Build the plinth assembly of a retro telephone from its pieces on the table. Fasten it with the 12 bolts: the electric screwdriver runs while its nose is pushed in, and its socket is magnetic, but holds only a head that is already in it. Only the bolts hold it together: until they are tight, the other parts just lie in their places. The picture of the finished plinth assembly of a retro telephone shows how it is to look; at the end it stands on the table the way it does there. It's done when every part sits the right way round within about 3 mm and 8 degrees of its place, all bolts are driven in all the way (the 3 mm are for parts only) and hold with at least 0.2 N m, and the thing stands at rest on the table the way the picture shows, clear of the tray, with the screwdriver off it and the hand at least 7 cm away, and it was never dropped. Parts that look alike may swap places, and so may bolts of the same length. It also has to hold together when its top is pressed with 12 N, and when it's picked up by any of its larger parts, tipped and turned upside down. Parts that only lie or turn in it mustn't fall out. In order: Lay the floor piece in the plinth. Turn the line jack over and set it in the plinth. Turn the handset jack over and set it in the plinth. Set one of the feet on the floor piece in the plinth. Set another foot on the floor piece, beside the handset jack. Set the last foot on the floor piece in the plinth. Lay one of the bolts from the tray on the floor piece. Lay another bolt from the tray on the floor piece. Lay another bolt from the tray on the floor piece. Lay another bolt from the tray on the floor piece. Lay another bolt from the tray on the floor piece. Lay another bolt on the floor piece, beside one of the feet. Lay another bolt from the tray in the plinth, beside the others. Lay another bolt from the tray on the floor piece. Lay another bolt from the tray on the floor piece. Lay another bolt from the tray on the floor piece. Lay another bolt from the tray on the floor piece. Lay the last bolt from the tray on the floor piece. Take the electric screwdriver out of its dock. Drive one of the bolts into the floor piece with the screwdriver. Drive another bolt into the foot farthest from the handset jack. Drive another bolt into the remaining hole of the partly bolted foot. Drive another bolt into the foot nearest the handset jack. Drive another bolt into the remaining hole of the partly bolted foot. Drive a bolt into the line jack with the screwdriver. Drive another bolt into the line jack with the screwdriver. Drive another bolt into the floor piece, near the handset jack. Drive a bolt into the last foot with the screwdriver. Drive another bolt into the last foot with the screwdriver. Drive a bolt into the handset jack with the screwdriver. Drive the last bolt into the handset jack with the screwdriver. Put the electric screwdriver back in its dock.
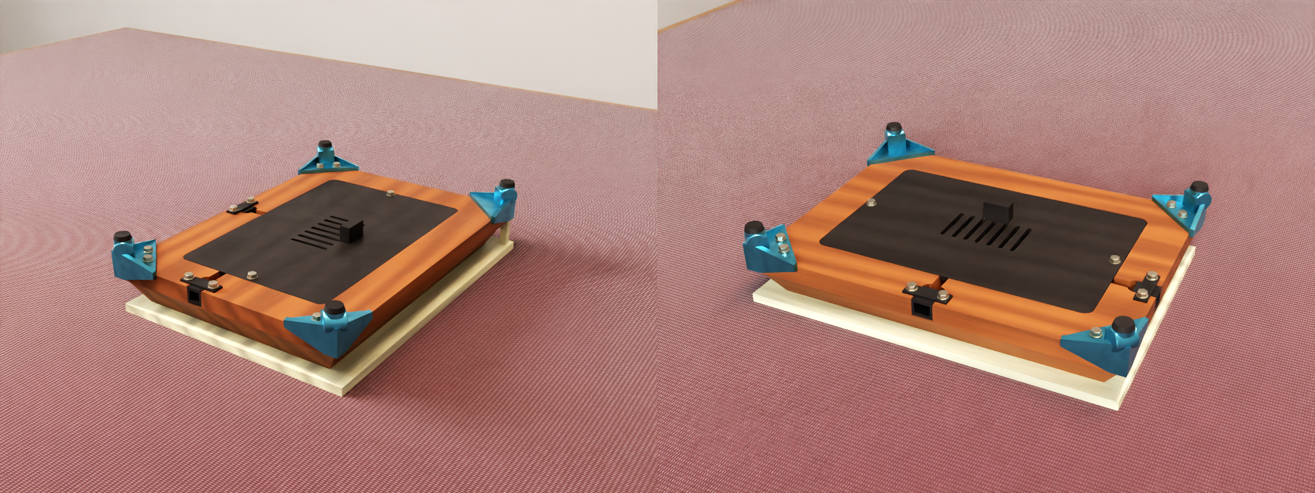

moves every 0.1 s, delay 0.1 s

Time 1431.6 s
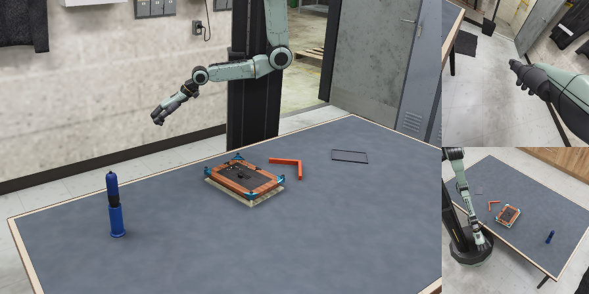C525 R447676680495600494400495500000t579614596i530597625m506601633r483595626e563600696

Re502510500
Re502511500
Re502512500
Re502512500
